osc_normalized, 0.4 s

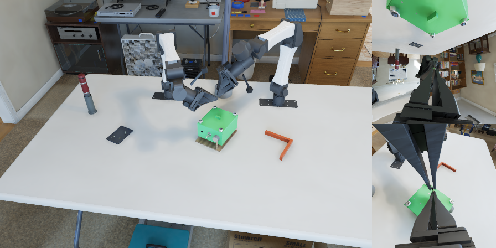R 363 -10 221, -12 82 -56, 92 31 26, 1. L 353 8 236, 40 -74 -54, 91 35 20, 6. Camera 1448 96 979, -75 -17 -64, -18 98 -5

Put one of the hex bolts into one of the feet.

[-0.006, -0.001, -0.001, 0.000, 0.004, 0.005, 0.56, 0.000, 0.000, 0.000, 0.000, 0.000, 0.000, 0.90]
